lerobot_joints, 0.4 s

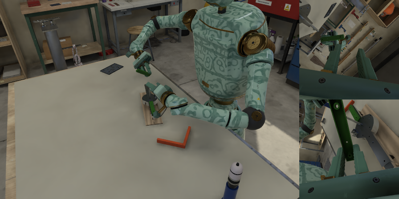R joints 61 73 -70 115 -53 48 -45, 431 -177 150, 9 91 -40, 61 -37 -70, 18. L joints 49 38 -43 99 -69 53 36, 522 48 205, 11 -99 -6, 50 0 86, 31. Torso joints 253. Base. Camera 910 883 779, -34 -75 -57, -89 44 -5
{"right_j1.pos": 61.4, "right_j2.pos": 73.5, "right_j3.pos": -70.4, "right_j4.pos": 115.3, "right_j5.pos": -52.6, "right_j6.pos": 48.4, "right_j7.pos": -45.0, "right_grip.pos": 16, "left_j1.pos": 48.6, "left_j2.pos": 38.4, "left_j3.pos": -43.3, "left_j4.pos": 99.2, "left_j5.pos": -68.9, "left_j6.pos": 53.3, "left_j7.pos": 36.0, "left_grip.pos": 29, "t1.pos": 253.2, "forward.pos": 0.0, "left.pos": 0.0, "turn_left.pos": 0.0}

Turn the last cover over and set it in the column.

{"right_j1.pos": 63.8, "right_j2.pos": 61.2, "right_j3.pos": -71.6, "right_j4.pos": 112.9, "right_j5.pos": -42.9, "right_j6.pos": 38.8, "right_j7.pos": -16.1, "right_grip.pos": 0, "left_j1.pos": 48.6, "left_j2.pos": 38.4, "left_j3.pos": -43.3, "left_j4.pos": 99.2, "left_j5.pos": -68.9, "left_j6.pos": 53.3, "left_j7.pos": 35.9, "left_grip.pos": 29, "t1.pos": 253.3, "forward.pos": 0.0, "left.pos": -0.1, "turn_left.pos": 0.0}
